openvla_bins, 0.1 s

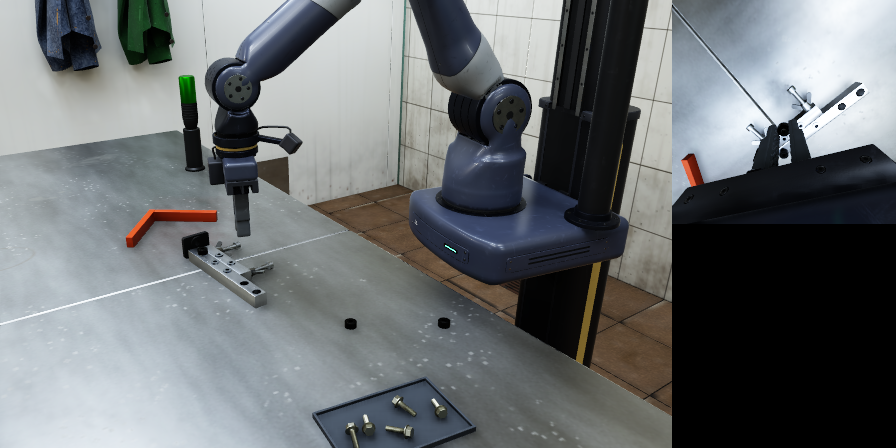R -149 3 980, 1 92 39, 24 38 -89, 16. Base. Camera 1218, 0 -92 -39

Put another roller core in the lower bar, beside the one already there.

119 131 130 128 138 133 1 128 128 128
